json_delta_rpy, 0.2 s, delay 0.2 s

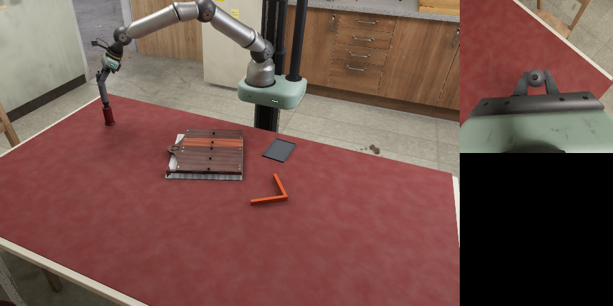R 604 -547 973, 42 -40 -82, -69 -72 0, 31. Base. Camera 1690 539 1616, -75 -32 -58, -40 92 0

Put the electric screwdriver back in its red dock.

{"arm": {"position": {"x": -0.4, "y": -0.9, "z": -7.1}, "grip": 0.00}}
